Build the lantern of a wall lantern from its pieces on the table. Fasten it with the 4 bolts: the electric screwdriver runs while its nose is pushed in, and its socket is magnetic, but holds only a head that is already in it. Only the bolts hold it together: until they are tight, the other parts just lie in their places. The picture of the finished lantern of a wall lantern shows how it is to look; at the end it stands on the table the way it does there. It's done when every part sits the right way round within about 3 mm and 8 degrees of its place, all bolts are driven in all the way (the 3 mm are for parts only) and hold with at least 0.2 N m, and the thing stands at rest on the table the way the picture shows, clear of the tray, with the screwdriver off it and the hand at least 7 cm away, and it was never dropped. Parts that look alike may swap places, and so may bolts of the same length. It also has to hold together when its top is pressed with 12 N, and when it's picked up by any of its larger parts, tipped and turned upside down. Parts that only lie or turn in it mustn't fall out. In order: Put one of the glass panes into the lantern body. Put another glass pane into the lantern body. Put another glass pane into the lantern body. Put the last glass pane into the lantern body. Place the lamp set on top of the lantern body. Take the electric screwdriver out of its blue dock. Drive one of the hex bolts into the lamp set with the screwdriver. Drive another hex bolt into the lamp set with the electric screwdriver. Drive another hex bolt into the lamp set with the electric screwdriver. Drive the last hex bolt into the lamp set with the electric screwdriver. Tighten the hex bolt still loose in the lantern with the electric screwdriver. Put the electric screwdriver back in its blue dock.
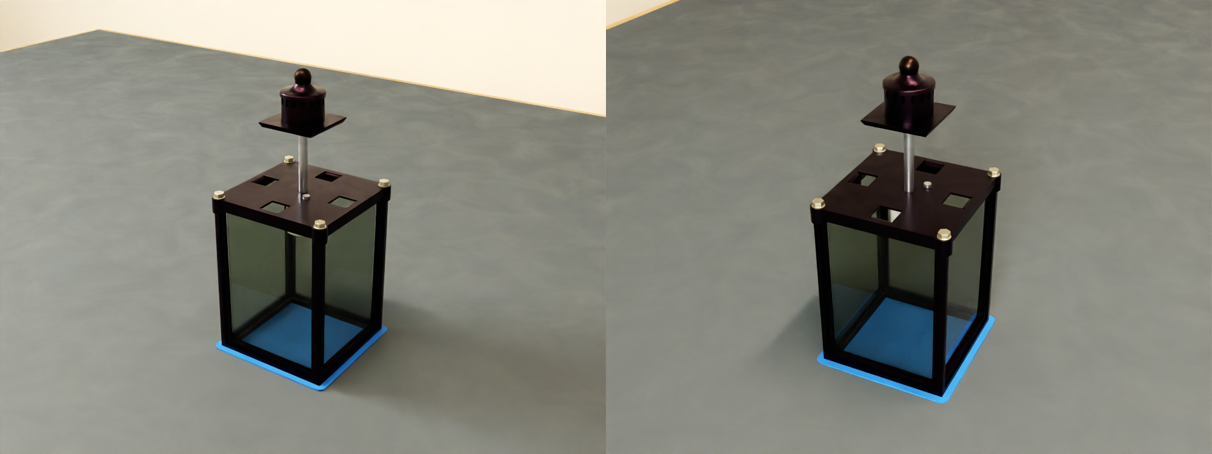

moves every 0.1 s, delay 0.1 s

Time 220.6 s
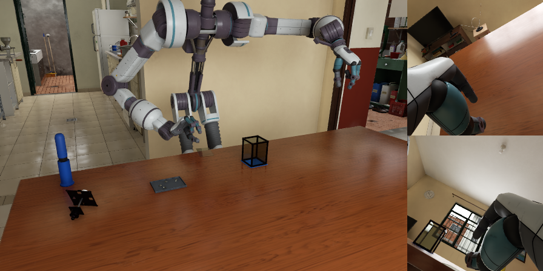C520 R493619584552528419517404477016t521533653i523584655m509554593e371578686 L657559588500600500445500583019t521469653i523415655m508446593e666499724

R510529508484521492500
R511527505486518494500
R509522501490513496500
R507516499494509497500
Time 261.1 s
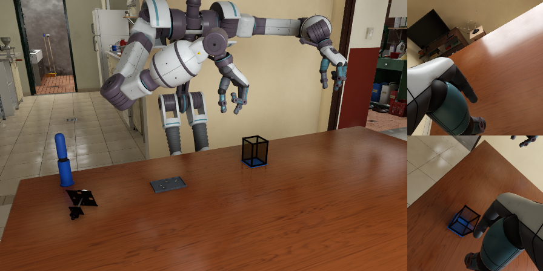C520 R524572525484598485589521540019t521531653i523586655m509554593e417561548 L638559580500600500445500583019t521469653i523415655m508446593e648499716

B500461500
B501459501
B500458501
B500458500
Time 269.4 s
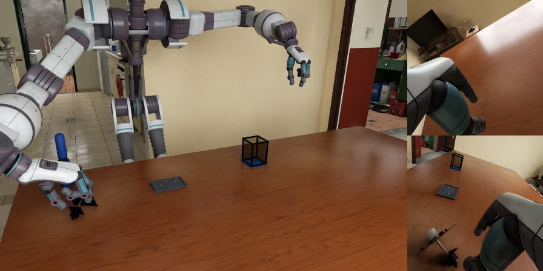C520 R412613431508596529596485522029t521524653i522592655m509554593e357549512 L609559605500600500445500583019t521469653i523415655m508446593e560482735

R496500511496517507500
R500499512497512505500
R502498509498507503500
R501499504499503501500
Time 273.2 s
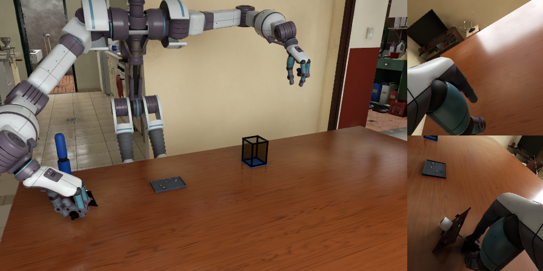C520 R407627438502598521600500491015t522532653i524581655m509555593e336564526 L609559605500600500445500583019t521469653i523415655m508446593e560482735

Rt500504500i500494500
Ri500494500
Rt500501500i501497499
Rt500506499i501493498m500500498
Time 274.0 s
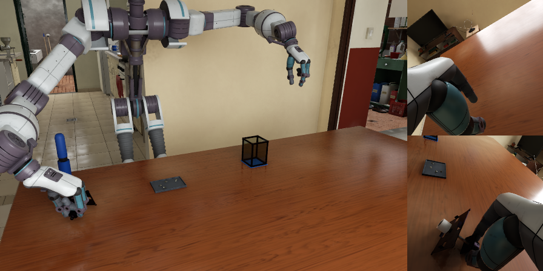C520 R407627438502598521600500491009t522535653i524575655m509554590e336564526 L609559605500600500445500583019t521469653i523415655m508446593e560482735

R500497500m500500496
R500493500m500500496
R500487500m500500496
R500481500m500500496
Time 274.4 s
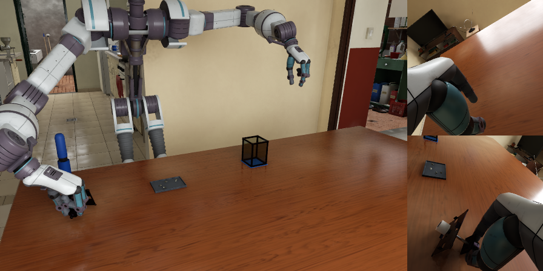C520 R407625438502598521600500491009t521535653i524574655m509554585e336564526 L609559605500600500445500583019t521469653i523415655m508446593e560482735

R500477500m500500496
R500477500i502487496
R500482500m500501497
R500490500
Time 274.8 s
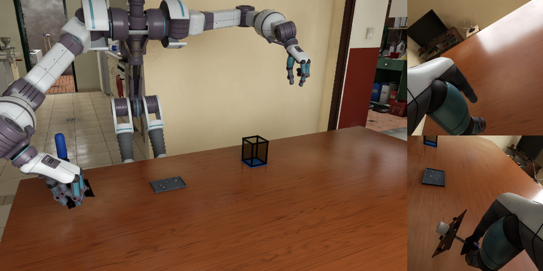C520 R407617438502598520600500491009t521535653i524574655m509554580e333562526 L609559605500600500445500583019t521469653i523415655m508446593e560482735

R500496501m500501499
hold
hold
hold
Rt503514496
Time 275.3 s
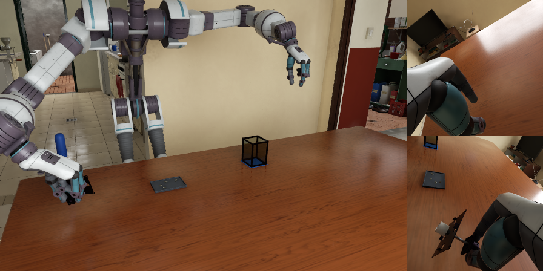C520 R407614438502598521600500491009t521535653i524574655m509556579e333561525 L609559605500600500445500583019t521469653i523415655m508446593e560482735

hold
hold
Rt502513497
hold
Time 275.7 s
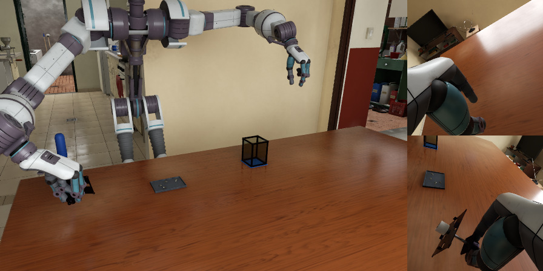C520 R407614438502598521600500491009t522535653i524575655m509556579e333561525 L609559605500600500445500583019t521469653i523415655m508446593e560482735

hold
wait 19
Rt503514497
hold
hold
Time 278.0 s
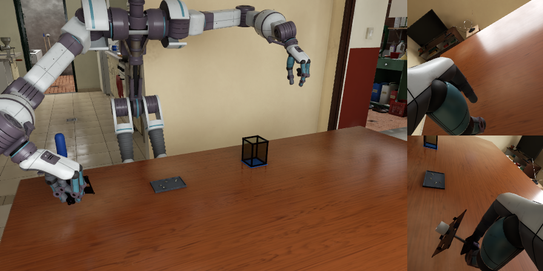C520 R407614438502598521600500491010t522535653i524574655m509556579e333561525 L609559605500600500445500583019t521469653i523415655m508446593e560482735

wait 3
Rt502514496
hold
hold
Rt502513497
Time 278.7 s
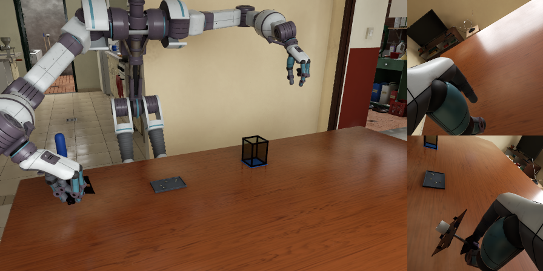C520 R407614438502598521600500491009t522535653i524575655m509556579e333561525 L609559605500600500445500583019t521469653i523415655m508446593e560482735

hold
hold
hold
Ri502488496
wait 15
R502497501497499500500e495497501
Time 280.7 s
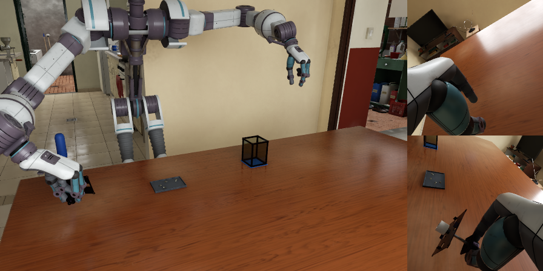C520 R407614438502598521600500491010t522535653i524574655m509556579e333561525 L609559605500600500445500583019t521469653i523415655m508446593e560482735

R507490505492498500500
R514483511486497500500
R522479517481496500500
R530477522479495500500
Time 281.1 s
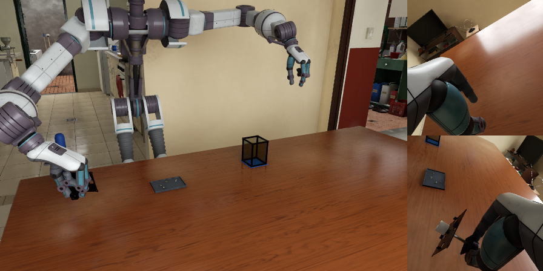C520 R410611439501599511600499494010t522535653i524574655m509556579e328561528 L609559605500600500445500583019t521469653i523415655m508446593e560482735

R537477526479495500500
R542481530481495499500
R544484532483496499500
R544485533484496498500
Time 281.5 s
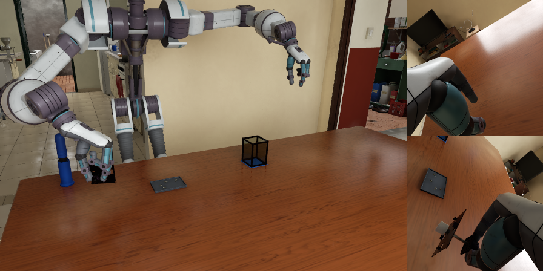C520 R426602450502598479600499501010t522535653i524574655m509556579e321564534 L609559606500600500445500583019t521469653i523415655m508446593e560482735

R545485533486496498500t501514496
R545486533487497498500
R545487532488497498500
R544489532488497499500
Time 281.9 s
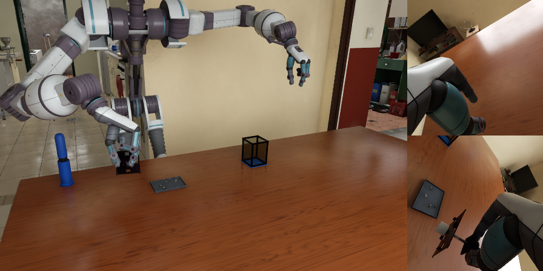C520 R444595462505592461600497506009t522536653i524575655m509556579e322569537 L609559605500600500445500583019t521469653i523415655m508446593e560482735

R545490531488497499500t502513497
R545489532488497498500
R545489533489497498500
R545489534489497498500
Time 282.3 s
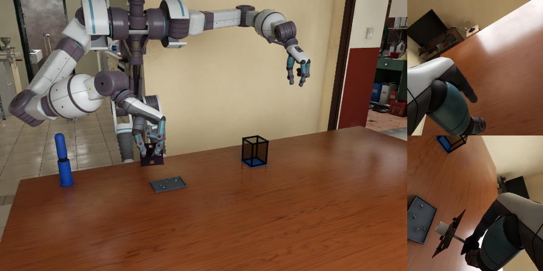C520 R462591475508584446599497510009t522536653i524575655m509556579e330575538 L609559605500600500445500583019t521469653i523415655m508446593e560482735

R545490533489498498500
R545491533489498498500
R545493533489497498500
R546493533489497498500
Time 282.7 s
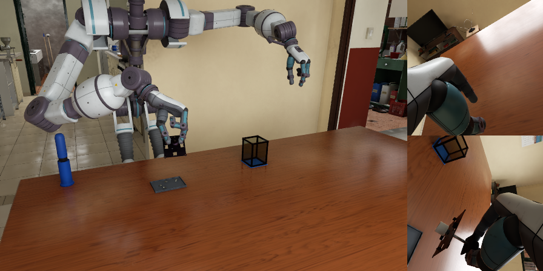C520 R480587487512575435599496514009t522536653i524575655m509556579e343582541 L609559605500600500445500583019t521469653i523415655m508446593e560482735

R545492533489497498500
R545490533489498498500
R545490533489498498500
R545492533489497498500
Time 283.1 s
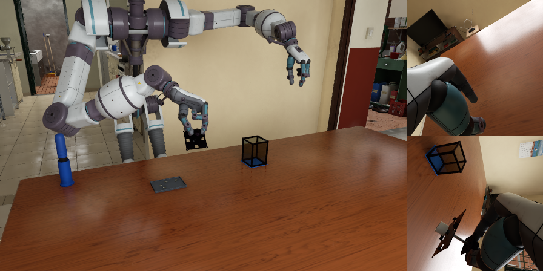C520 R498583500516564425598496518009t522536653i524575655m509556579e358588545 L609559605500600500445500583019t521469653i523415655m508446593e560482735

R546493532489497498500
R546494532488497497500
R545494533488497497500
R543495534487497497500
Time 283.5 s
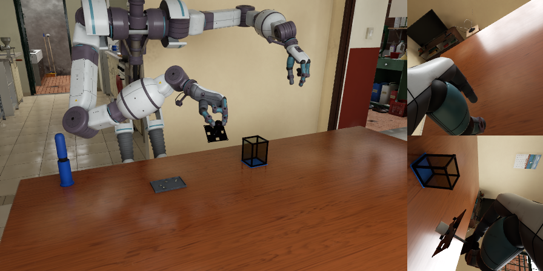C520 R516579513521551417597496522009t522536653i524575655m509556579e374593550 L609559605500600500445500583019t521469653i523415655m508446593e560482735

R543495533486496496500
R543499533485496495500
R543501533484496495500
R542505532482496494500
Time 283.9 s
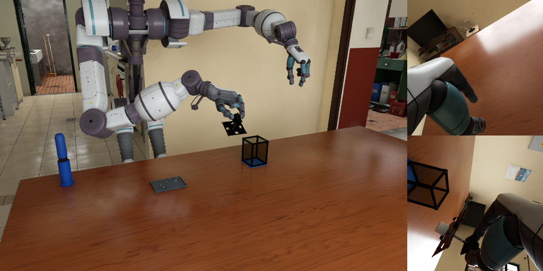C520 R534577526527533410596495527009t522536653i524575655m509556579e388597559 L609559605500600500445500583019t521469653i523415655m508446593e560482735

R539509530480495493500
R533514526479494493500e510510524
R525515521480494494500
R517514515483495494500
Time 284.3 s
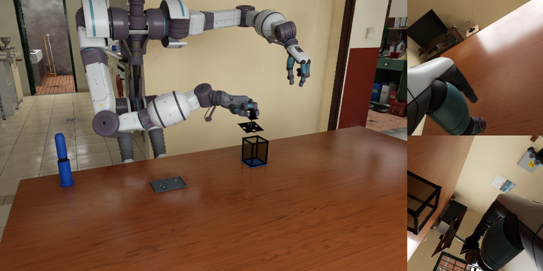C520 R549579538535505406594495534009t522536653i524575655m509556579e396601570 L609559606500600500445500583019t521469653i523415655m508446593e560482735

R509513509488497496500
R504509505493498497500
R501504501496498499500
R500502500
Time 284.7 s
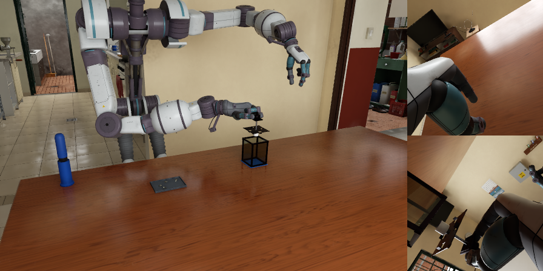C520 R553582541538490408592495538009t522536653i524575655m509556579e396604577 L609559605500600500445500583019t521469653i523415655m508446593e560482735

hold
hold
hold
hold
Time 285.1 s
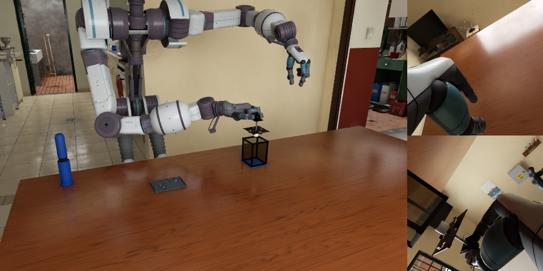C520 R553583541539489409592496539009t522536653i524575655m509556579e395604577 L609559605500600500445500583019t521469653i523415655m508446593e560482735

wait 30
Rt503514497
hold
hold
hold
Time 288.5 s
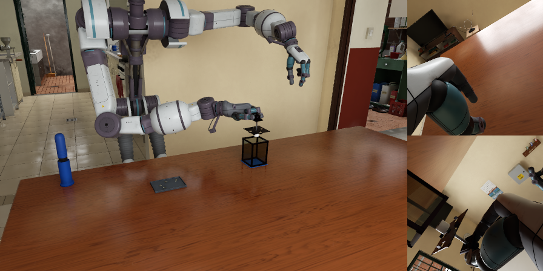C520 R553583541539489408592496539009t523536653i524575655m509556579e395604577 L609559605500600500445500583019t521469653i523415655m508446593e560482735

Rt501513496
hold
hold
hold
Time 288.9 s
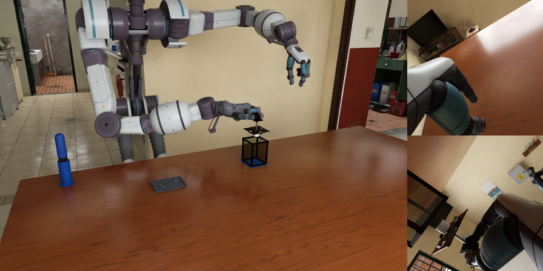C520 R553583541539489408592496539009t523536653i524575655m509556579e395604577 L609559605500600500445500583019t521469653i523415655m508446593e560482735

R500503500500500501500
R500506501500501502500
R499509500500501504500
R499511500501500505500
R499511499501500504500
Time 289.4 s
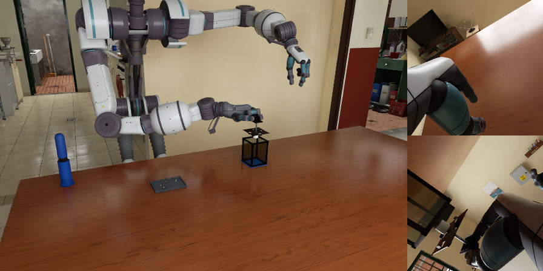C520 R553585542538490408592498539009t523536653i524575655m509556579e395604577 L609559605500600500445500583019t521469653i523415655m508446593e560482735

R499510500501500504500
R499507501
R500503501500500502500
hold
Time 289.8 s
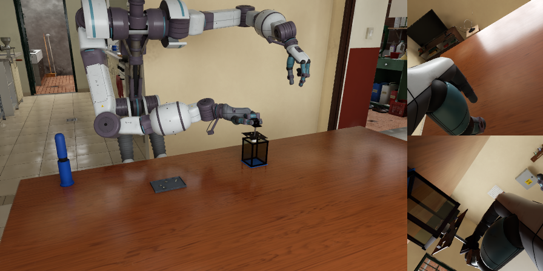C520 R552589541539492408592503539009t523536653i524575655m509556579e395604575 L609559605500600500445500583019t521469653i523415655m508446593e560482735

hold
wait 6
Rt501513497
hold
hold
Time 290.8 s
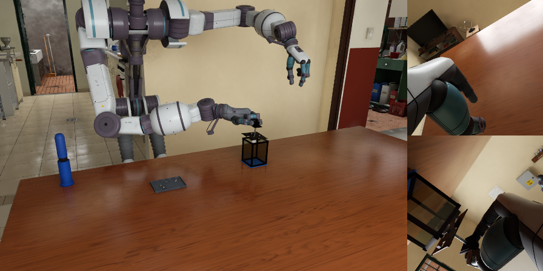C520 R552589542539493408592503539009t523536653i524575655m509556579e395604575 L609559605500600500445500583019t521469653i523415655m508446593e560482735

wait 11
R500501500
R499502500499500501500
R499504500
R499504500499499502500
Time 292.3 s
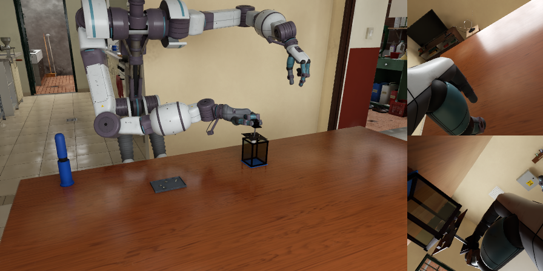C520 R552590542539492408592505539009t522536653i524575655m509556579e395604575 L609559605500600500445500583019t521469653i523415655m508446593e560482735

hold
R501501499
R502500499
R503500499t501514496
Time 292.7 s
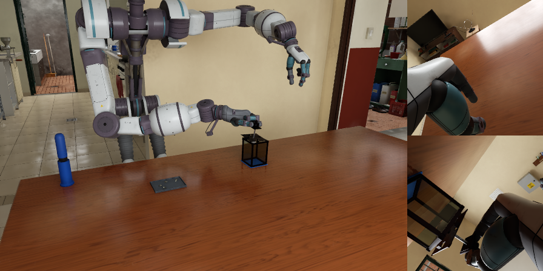C520 R552591541540493409592506539009t522536653i524575655m509556579e394604574 L609559605500600500445500583019t521469653i523415655m508446593e560482735

R504500499
hold
R501502500499500499500
R499503500499500497500t501513497
